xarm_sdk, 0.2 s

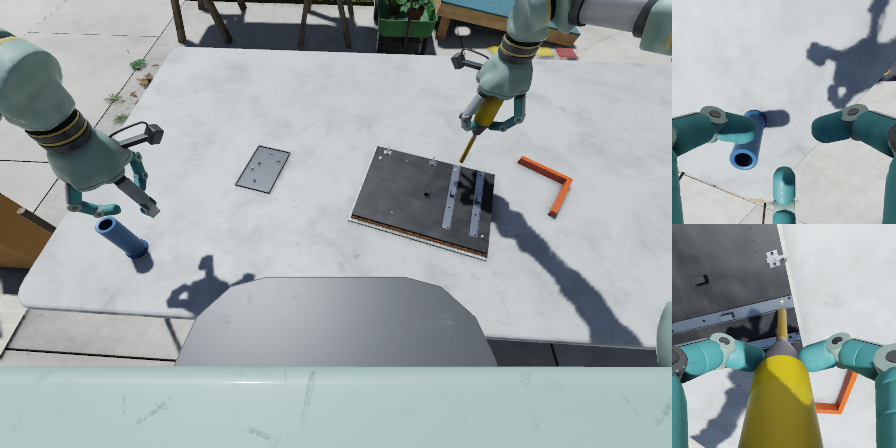R 606 -312 927, 0 -3 -100, 46 -89 2, 28, tips 0 -24 132, 19 9 132, -19 10 132. L 386 346 941, -1 0 -100, -49 -87 0, 44, tips 0 30 133, 26 -15 133, -26 -15 133. Base. Head 0 59. Camera 95 0 1357, 52 0 -86, 0 -100 0
right.set_servo_cartesian([606.0, -312.1, 926.7, 178.6, 0.9, 27.6])
right.set_gripper_position(168)
right.move_thumb(0.0, -24.1, 131.5)
right.move_index(18.8, 8.9, 131.6)
right.move_middle(-18.7, 10.1, 131.9)
left.set_servo_cartesian([386.2, 346.0, 941.4, 179.8, 0.2, -29.5])
left.set_gripper_position(265)
left.move_thumb(0.0, 30.4, 132.8)
left.move_index(26.1, -15.1, 132.6)
left.move_middle(-25.9, -14.8, 132.6)
base.move(0.0, 0.0, 0.0)
head.move(0.1, 58.5)

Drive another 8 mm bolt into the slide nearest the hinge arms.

right.set_servo_cartesian([606.0, -311.9, 927.8, 178.6, 0.9, 27.6])
right.set_gripper_position(80)
right.move_thumb(1.0, -3.0, 117.5)
right.move_index(-8.2, -7.1, 107.6)
right.move_middle(2.5, -4.6, 112.9)
left.set_servo_cartesian([386.2, 346.1, 941.4, 179.8, 0.2, -29.5])
left.set_gripper_position(263)
left.move_thumb(0.0, 30.3, 132.8)
left.move_index(26.4, -14.6, 132.6)
left.move_middle(-25.5, -14.7, 132.5)
base.move(-0.1, 0.0, 0.0)
